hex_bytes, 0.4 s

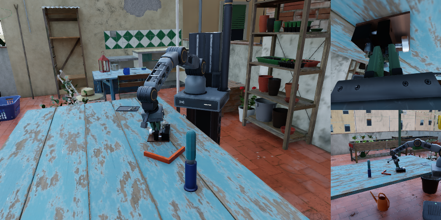R -56 444 1056, 17 94 29, -98 12 19, 13. Base. Camera 1277, -1 32 95, 100 3 0

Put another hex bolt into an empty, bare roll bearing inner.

800800800804800802B2A800800800
